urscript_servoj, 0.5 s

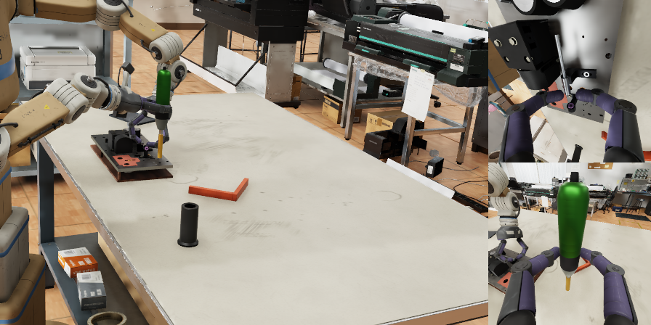R joints 37 34 -42 117 -28 -31 151, 498 -57 1014, 68 69 -26, 71 -71 -1, 27, tips 0 -22 145, 0 22 146. L joints 92 17 -125 54 -59 46 -27, 432 205 822, -29 -34 -89, 88 26 -39, 16, tips 0 17 130, 0 -16 130. Torso joints 485. Base. Camera 623 -1710 1457, 5 94 -33, 100 -3 8
servoj([0.6465, 0.5955, -0.7376, 2.0501, -0.4815, -0.5485, 2.6301]) # right
rq_move(201) # right
set_thumb([0.000, -0.022, 0.145]) # right
set_index([0.000, 0.022, 0.146]) # right
servoj([1.5988, 0.2958, -2.1805, 0.9455, -1.0251, 0.8088, -0.4727]) # left
rq_move(222) # left
set_thumb([0.000, 0.017, 0.130]) # left
set_index([0.000, -0.016, 0.130]) # left
set_torso([0.485])
set_base([0.000, 0.000, 0.0000])

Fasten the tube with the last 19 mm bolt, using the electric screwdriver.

servoj([0.6393, 0.6079, -0.7684, 2.0387, -0.4750, -0.4604, 2.4809]) # right
rq_move(230) # right
set_thumb([0.000, 0.007, 0.132]) # right
set_index([0.000, -0.017, 0.125]) # right
servoj([1.6365, 0.3179, -2.1611, 0.9938, -1.0528, 0.8009, -0.4627]) # left
rq_move(221) # left
set_thumb([0.000, 0.016, 0.130]) # left
